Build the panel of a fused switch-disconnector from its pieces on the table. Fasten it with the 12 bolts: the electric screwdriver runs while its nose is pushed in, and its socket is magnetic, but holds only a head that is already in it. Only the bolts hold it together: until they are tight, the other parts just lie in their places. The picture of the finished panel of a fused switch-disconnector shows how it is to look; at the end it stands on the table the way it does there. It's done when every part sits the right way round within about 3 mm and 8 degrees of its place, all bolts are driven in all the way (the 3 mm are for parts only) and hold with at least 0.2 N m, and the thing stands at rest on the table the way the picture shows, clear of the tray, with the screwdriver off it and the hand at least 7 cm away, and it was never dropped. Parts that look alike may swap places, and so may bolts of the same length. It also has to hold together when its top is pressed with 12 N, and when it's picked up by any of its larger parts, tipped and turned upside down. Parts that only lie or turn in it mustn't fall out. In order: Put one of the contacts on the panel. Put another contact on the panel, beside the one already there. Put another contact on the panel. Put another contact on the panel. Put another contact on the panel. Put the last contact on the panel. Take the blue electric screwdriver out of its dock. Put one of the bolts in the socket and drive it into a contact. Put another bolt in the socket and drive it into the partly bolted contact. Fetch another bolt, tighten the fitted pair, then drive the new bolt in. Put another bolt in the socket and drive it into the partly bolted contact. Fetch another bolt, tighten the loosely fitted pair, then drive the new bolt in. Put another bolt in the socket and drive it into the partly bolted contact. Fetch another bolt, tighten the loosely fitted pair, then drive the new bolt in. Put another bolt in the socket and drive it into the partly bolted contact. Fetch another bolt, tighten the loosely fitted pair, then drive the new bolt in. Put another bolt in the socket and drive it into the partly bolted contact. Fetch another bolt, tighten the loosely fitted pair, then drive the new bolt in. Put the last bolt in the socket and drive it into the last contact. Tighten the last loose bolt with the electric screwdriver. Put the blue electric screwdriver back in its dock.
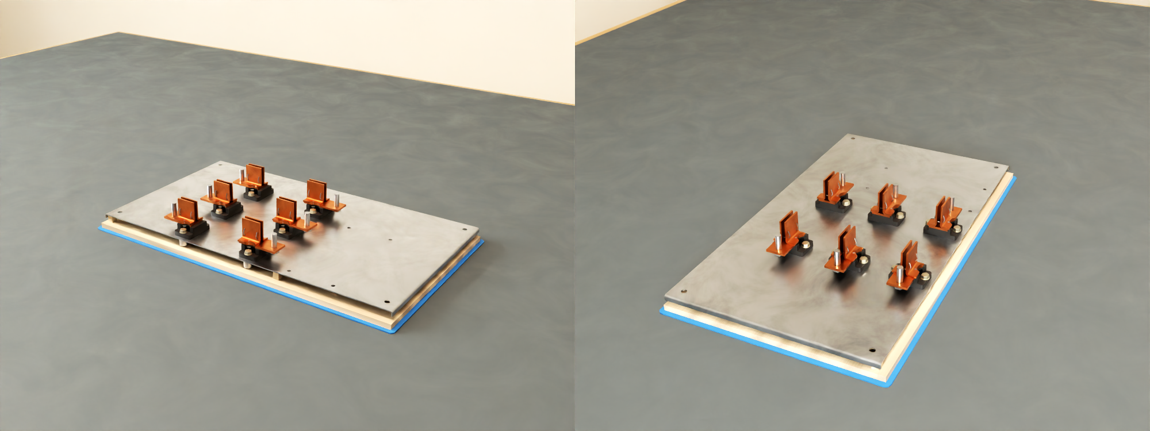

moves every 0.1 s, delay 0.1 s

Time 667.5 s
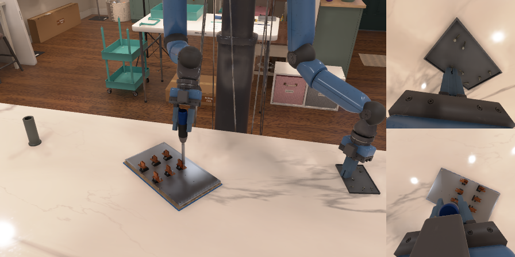C531 R497646484488586451403500524035e489607590 L634686478483598491550500414002e603606547

R501504501 L494479501502497500500
R500504501 L484476505507492501500
R500505501 L470481508513485502500
L458491511518478502500
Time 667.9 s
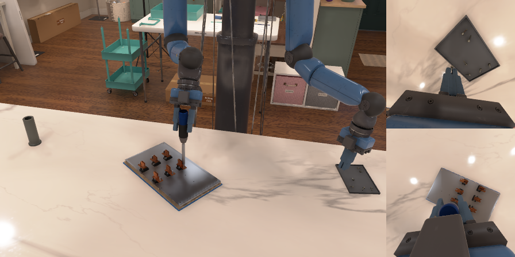C531 R497646484488586450403500524035e489607591 L630677479483598496558507419002e601606549

R500505500 L450496513522474503500
L447497514523473504500
L446496513523473504500
L445494513523473504500
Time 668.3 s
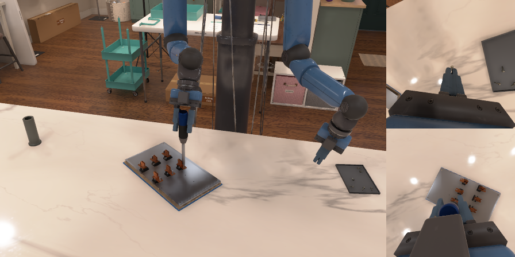C531 R497647484488586450403500524035e489607591 L608675485476595519582531452002e598606549

L444492513523473504500
L443492514523473504500
L444492513523473504500
L445491511523473505500
